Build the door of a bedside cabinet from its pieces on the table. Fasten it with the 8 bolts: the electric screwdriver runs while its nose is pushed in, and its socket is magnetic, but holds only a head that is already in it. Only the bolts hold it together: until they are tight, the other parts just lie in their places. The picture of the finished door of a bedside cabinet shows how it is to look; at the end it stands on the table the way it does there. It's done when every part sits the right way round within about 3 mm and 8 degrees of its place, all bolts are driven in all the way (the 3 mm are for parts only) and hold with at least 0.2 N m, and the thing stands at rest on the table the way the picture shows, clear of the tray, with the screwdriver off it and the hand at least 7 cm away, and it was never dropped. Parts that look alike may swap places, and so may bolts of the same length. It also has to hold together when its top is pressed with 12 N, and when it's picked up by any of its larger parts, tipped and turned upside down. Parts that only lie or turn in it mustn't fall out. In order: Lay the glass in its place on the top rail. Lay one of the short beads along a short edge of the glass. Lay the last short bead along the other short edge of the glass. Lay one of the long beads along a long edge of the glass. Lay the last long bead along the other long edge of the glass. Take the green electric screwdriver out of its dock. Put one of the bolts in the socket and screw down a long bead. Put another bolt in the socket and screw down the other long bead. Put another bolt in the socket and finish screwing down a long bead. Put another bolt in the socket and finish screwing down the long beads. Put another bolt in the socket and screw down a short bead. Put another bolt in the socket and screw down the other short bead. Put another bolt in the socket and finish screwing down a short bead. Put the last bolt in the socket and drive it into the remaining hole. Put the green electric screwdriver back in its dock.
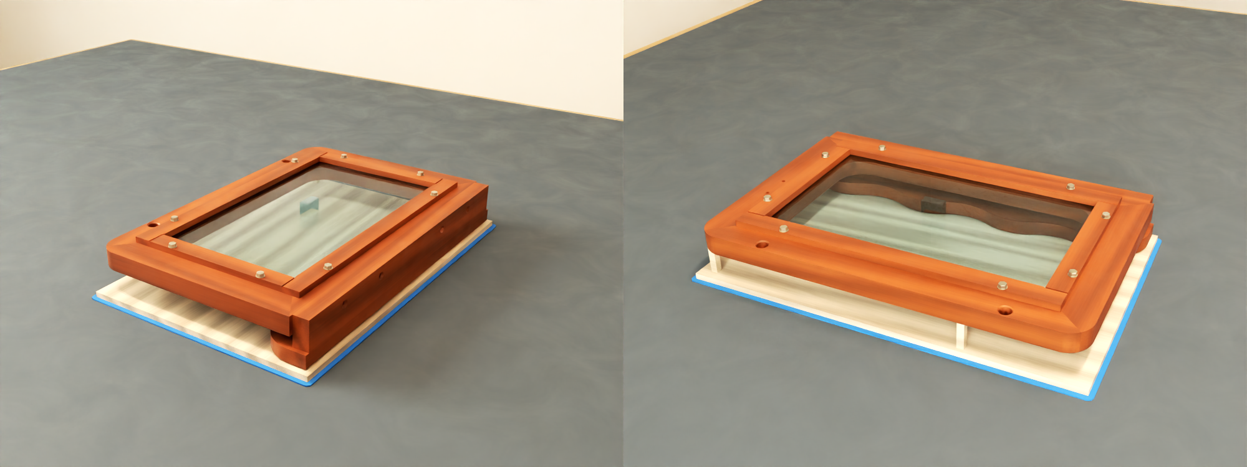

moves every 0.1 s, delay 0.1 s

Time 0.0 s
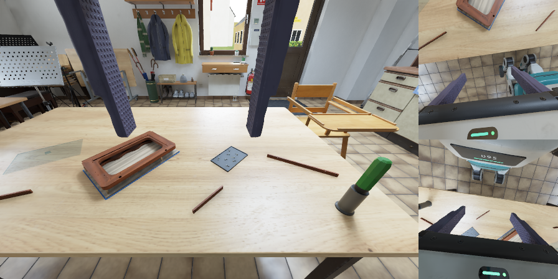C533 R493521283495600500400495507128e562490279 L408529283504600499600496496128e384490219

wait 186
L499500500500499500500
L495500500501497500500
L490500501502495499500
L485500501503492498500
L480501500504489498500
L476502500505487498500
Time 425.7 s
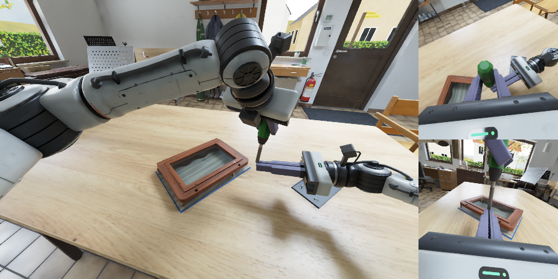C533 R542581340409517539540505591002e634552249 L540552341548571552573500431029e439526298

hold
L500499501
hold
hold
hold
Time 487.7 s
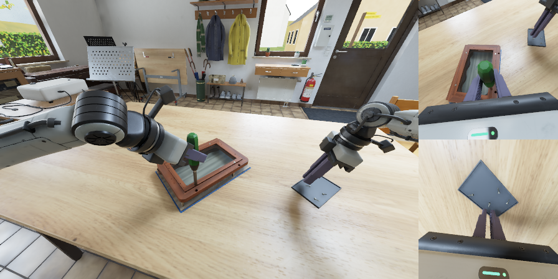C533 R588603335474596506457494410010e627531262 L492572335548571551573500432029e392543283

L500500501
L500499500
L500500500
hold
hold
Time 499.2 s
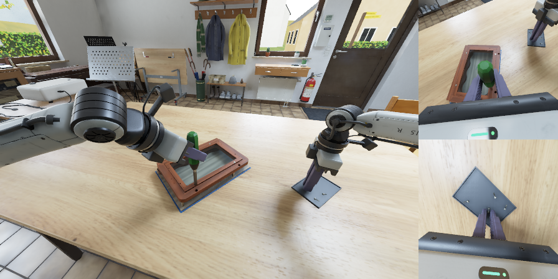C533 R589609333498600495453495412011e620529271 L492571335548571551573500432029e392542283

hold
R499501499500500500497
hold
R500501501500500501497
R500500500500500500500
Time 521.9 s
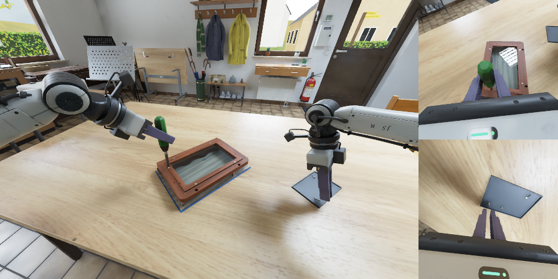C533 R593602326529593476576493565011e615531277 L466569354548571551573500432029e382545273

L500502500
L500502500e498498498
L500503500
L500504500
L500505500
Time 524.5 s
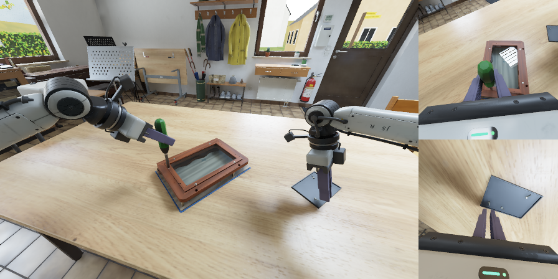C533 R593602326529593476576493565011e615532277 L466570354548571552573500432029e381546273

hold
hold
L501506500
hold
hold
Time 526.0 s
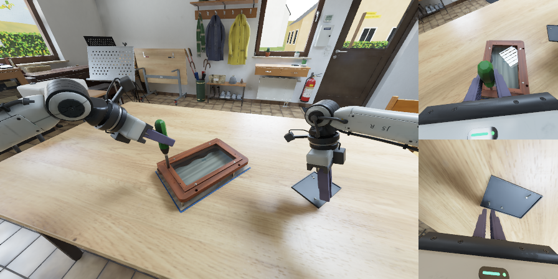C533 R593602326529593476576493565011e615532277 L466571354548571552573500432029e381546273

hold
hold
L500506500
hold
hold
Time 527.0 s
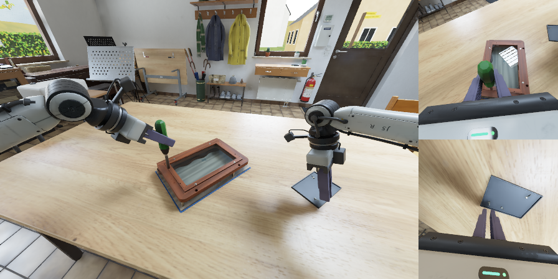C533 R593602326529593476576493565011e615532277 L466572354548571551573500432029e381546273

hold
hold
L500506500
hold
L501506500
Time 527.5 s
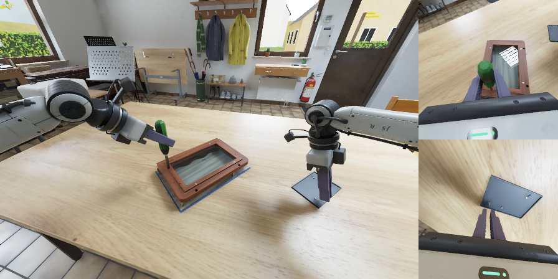C533 R593602326529593476576493565011e615532277 L466572354548571552573500432029e381546272

hold
L501504500
L500502500
L500501500
L500500500
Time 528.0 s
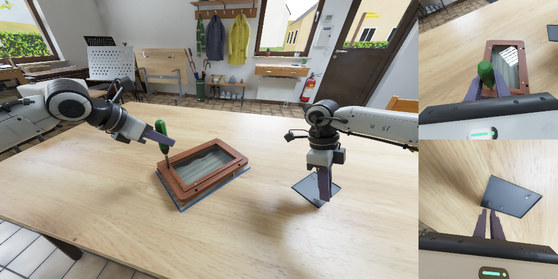C533 R593602326529593476576493565011e615532277 L466571354548571552573500432029e381546272

L500500500
hold
hold
hold
hold
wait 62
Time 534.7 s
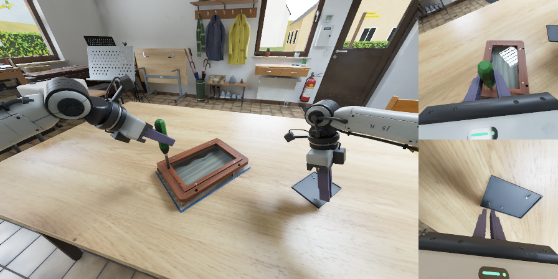C533 R593602326529593476576493565011e615532277 L466571354548571551573500432029e381546273

hold
hold
hold
R500501500
R499503501500501500500
R498504502
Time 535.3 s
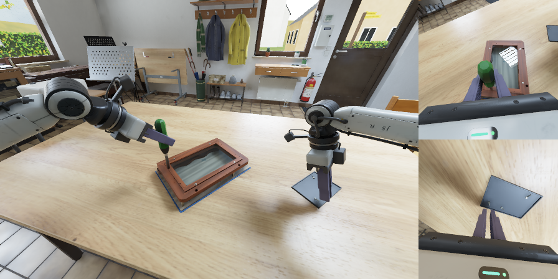C533 R593603326529593476576493565011e615532277 L466571354548571551573500432029e381546273

R498505502500501500500
R498505502500501500500 L500501500
R499505502
R500505501
R500506500
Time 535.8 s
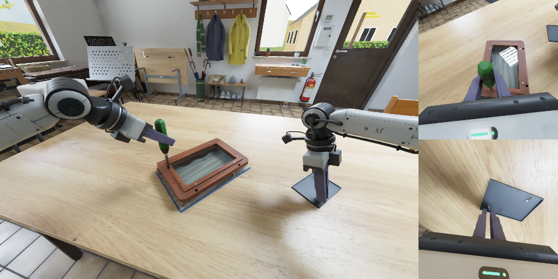C533 R592605327528593475577493563011e614533278 L466571354548571551573500432029e381546273

R500505500
R500504500
R500504500
R500504500
R500503500
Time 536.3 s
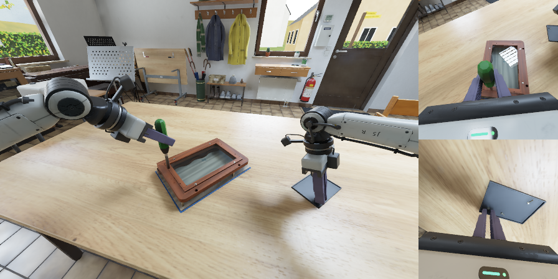C533 R592608327528593475577493563011e614534278 L466571354548571551573500432029e381546273

R500503500
R500500500 L500499500500500500500
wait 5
R500500500500500500497
hold
hold
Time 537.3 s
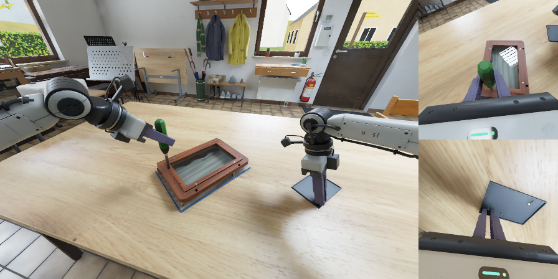C533 R592608327528593475577493563010e614534278 L466571354548571551573500432029e381546273

hold
R500500501500500500497
hold
hold
hold
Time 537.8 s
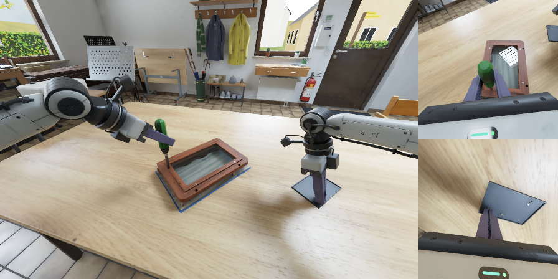C533 R592608327528593475577493563003e614534278 L466571354548571551573500432029e381546273

R500500499500500500497
R499500502504500503500
R497499505509500508500
R497499507512500511505
R496501508512500512500
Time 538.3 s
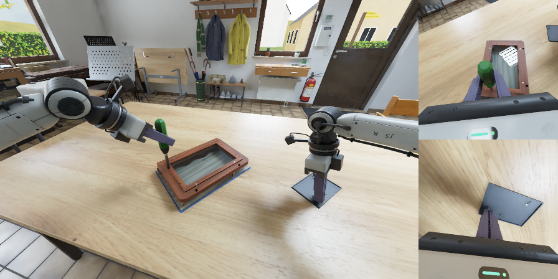C533 R592608329519597487578494563002e620534272 L466571354548571551573500432029e381546273

R497503505512500511500
R499505501512500511515
R500504500509500508507
R500501500503500503495
hold
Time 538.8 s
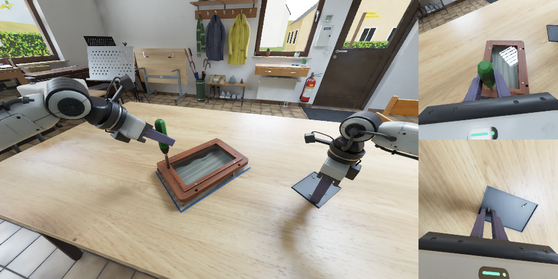C533 R591608330503600504578495562008e628537261 L466571354548571551573500432029e381546273

hold
hold
R500501500500500500497
hold
hold
hold
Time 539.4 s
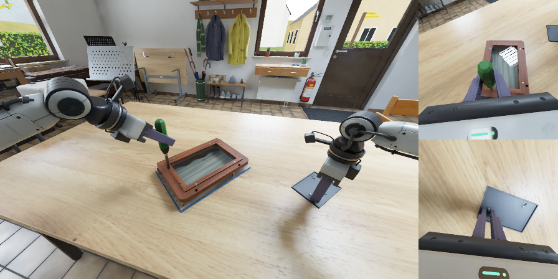C533 R591608330504600503578495562008e628537262 L466571354548571551573500432029e382546273

R501501499500500500497
hold
hold
hold
R500501500500501500497
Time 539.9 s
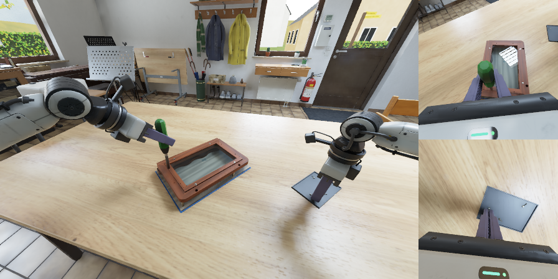C533 R591608330503600503578495562002e628537261 L466571354548571551573500432029e382546273

hold
hold
R500501500500499500505
hold
R501501500500500500500
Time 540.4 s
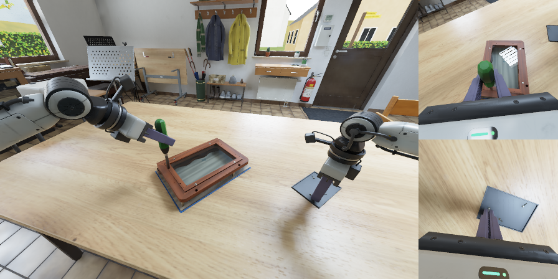C533 R591608330503600503579495562002e628537261 L466571354548571551573500432029e382546273

hold
hold
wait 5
R500498500 L500498500
R500492499 L500495500
R499484500500500501500 L500490499
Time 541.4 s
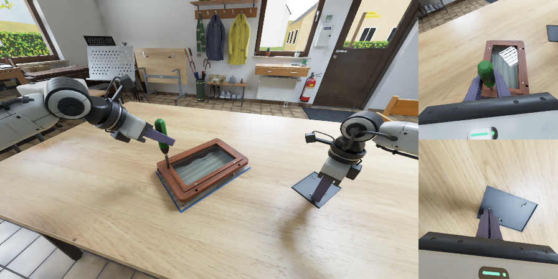C533 R591607330503600503579495562002e628536261 L466571354548571551573500432029e382546273

R498478500501499502500 L500484499
R493476502503498506500 L501482499
R485476503505496512500 L503475499
R477476504508492519500 L511471498
R468476506512489528500 L525473496
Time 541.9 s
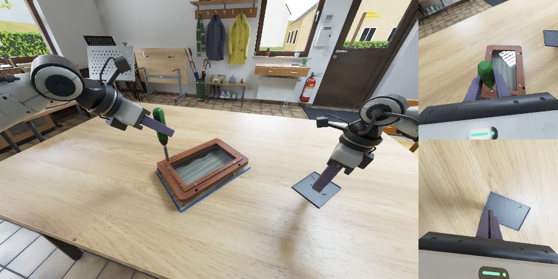C533 R585594331485598511574504567002e631536256 L469559354548571551573500432029e384541276

R461477507516488533500 L536477494
R457478507520488536500 L542480493
R457480507523489537500 L544483493e528483520
R461484508524490535500e507512478 L544485493
R464488507523492533500 L544486493
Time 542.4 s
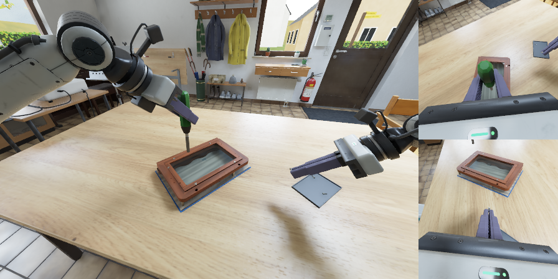C533 R563582334426559532549515586002e636543241 L491548350548571551573500432029e399532287

R467494506522495530500 L544488493
R470499507519498525500 L545490493
R470500509512499516500 L546490492
R470501509506500507500 L547491491
R475501508 L548493492
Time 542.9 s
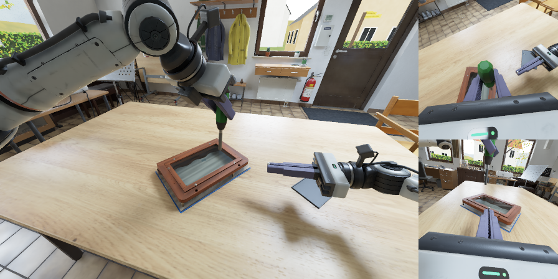C533 R546581338409517539540506591002e635552246 L517543346548571551573500432029e421525295

R484500505 L548494492
R492499502 L546497491
L541500492e535491500
L527504495
L513507498
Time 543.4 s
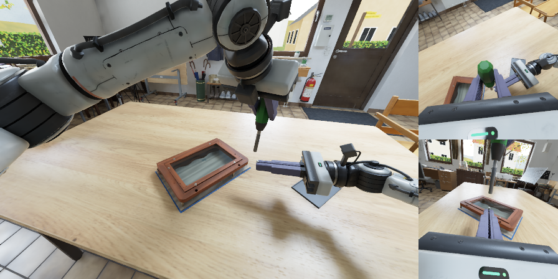C533 R542581340409517539540505591002e633553248 L540543342548571551573500432029e441520297

L503505500
hold
hold
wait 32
L500500499
L500505499
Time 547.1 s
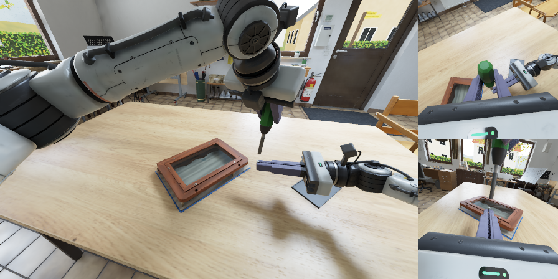C533 R542581340409517539540505591002e634553248 L541544342548571551573500432029e441521297

L499511498
L499512499
R500500500 L500509500
L500506500
L500505500
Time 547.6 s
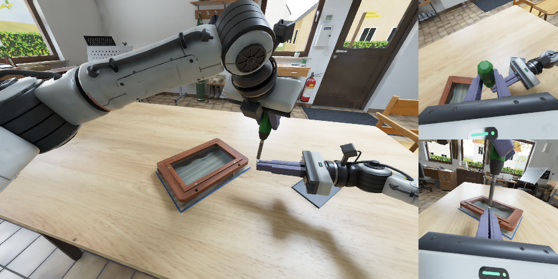C533 R542581340409517539540505591002e634553248 L541549341548571551573500432029e440524298

L500504500
L500504500
L499505500
L499506500
L499508500
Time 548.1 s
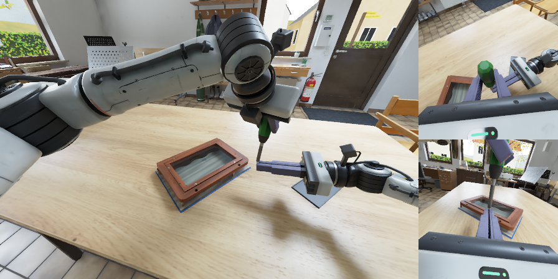C533 R542581340410517539540506591002e634553248 L541552341549571551573500432029e440525298

L500510499
R500496500501500501505 L500508499
hold
L500501500
L500498500
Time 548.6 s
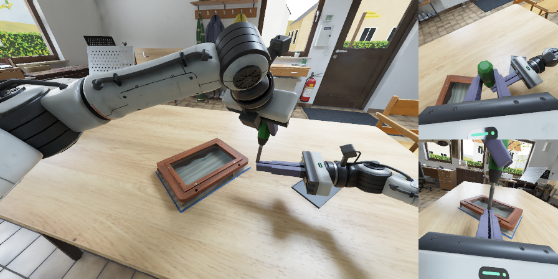C533 R542581340410517539541505591003e634553248 L541553341548571552573500432029e439526298

L500498499
hold
hold
R500500500
hold
hold
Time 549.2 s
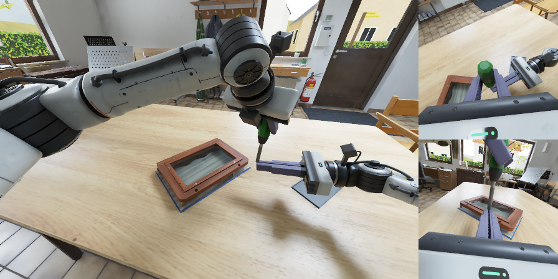C533 R542581340410517539540505591002e634553248 L541552341548571552573500432029e440526298

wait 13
R500499500500500501515
R500499500500500501509 L500500500
L500499500
hold
hold
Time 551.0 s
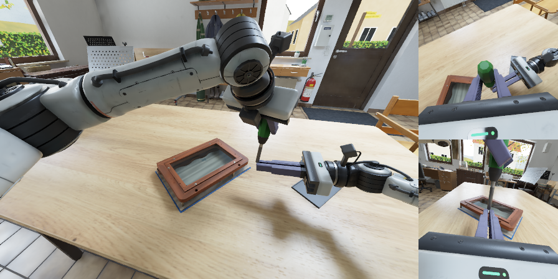C533 R542581340409516539540505591011e634553248 L541552341548571551573500432029e440525298

hold
hold
hold
L500497500
L500494500
L500491500
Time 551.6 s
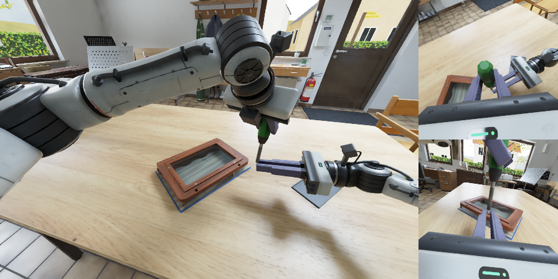C533 R542581340409516539540505591011e634553248 L541551341548571551573500432029e440525298

L500488499
L500486499
L501487499
L501490500
L500493500
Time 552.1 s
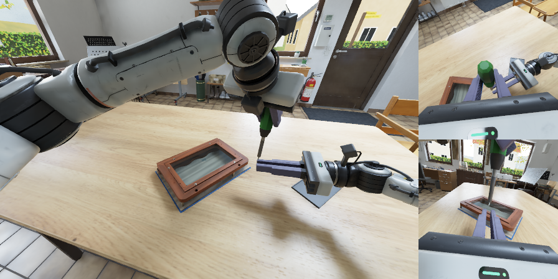C533 R542581340409516539540505591011e634553248 L541545341548571551573500432029e441522297

L499495500
hold
L500499500
hold
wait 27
R505499498 L498500504
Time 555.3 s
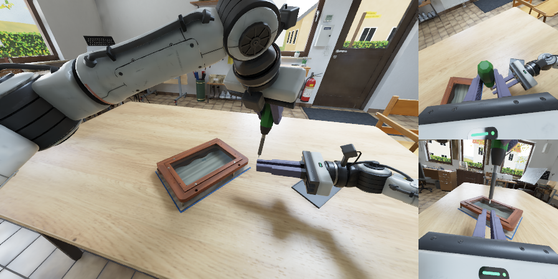C533 R542581340409516539540505591011e634553248 L541544341548571551573500432029e441522297

R513498495500500500503 L497500509e497499500
R525496493500499495500 L494503519
R538495491499499488500 L491506530
R545499492499497478496 L488511536
R547506495498495468500 L488512535
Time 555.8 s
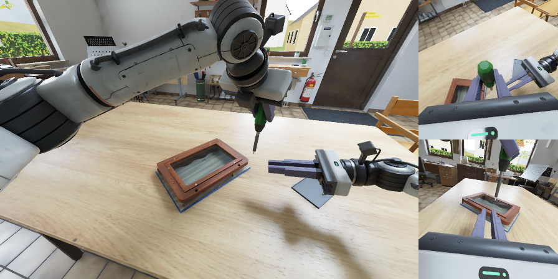C533 R555579336412528538539501592014e637547240 L538547352548571551573500432029e440525298

R550512498496494461500 L488513534
R556518498495492456506e495484518 L488517536
R560522498494490454500 L489520535
R561525498492489455500 L491521527
R559527497491488458500e486487532 L495520517
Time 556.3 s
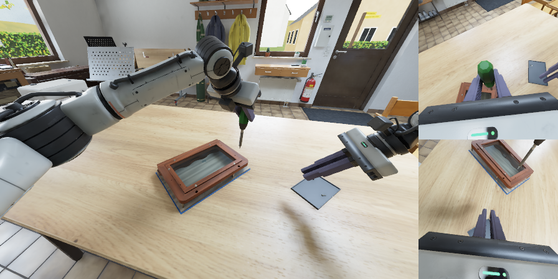C533 R582589335453586522518485597010e634541250 L531559371548571551573500432029e440534300

R550526496491489464500 L498516507e499509500
R538523497492492472500 L499511501
R521521498495495484500 L499504499
R508517499498497493500 L500501499
R502510500
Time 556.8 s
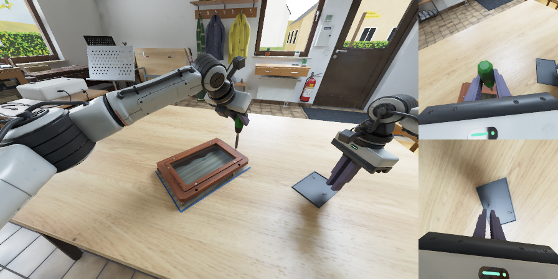C533 R601601333498600505498495600010e629537259 L530564374548571551573500432029e439535300

hold
hold
hold
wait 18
L500501499
L499503499
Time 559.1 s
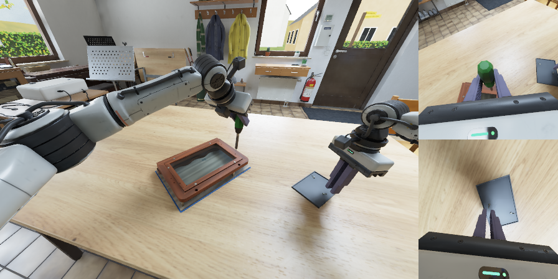C533 R601603333499600505497495600010e629538259 L531563374548571551573500432029e439535300

L499504500
L499504500
L499505500
L500505499
L500503499
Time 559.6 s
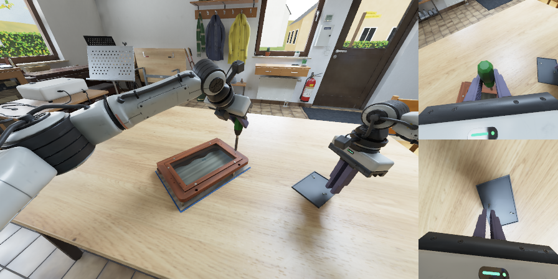C533 R601603333499600505497495600010e629538259 L530566374548571551573500432029e439537300

L500501500
L500500500
L500500499
L500500499
L500500500
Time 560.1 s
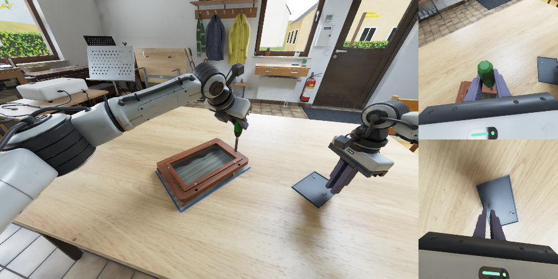C533 R601603333499600505497495600010e629538259 L530567374548571551573500432029e438537300

hold
hold
L500500500
L499500500
L499500499
L500499499
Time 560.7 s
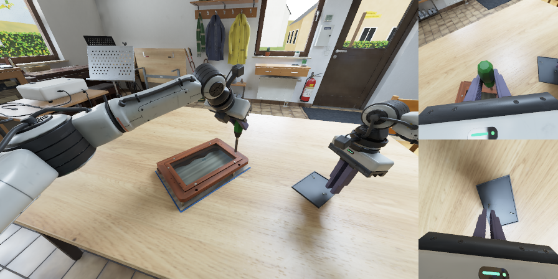C533 R601603333499600505497495600010e629538259 L530568374548571551573500432029e438537300

L501499499
hold
L500499500
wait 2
L499500500
hold
